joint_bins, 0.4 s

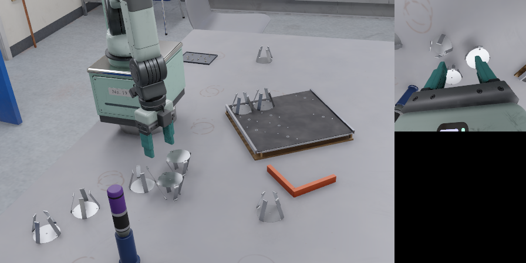R joints 56 36 3 139 -14 5 -20, 186 -279 110, 0 1 -100, 34 94 1, 66. Camera 714 -1230 812, -34 78 -52, 93 36 -7

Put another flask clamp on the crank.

156 135 124 118 155 131 152 178
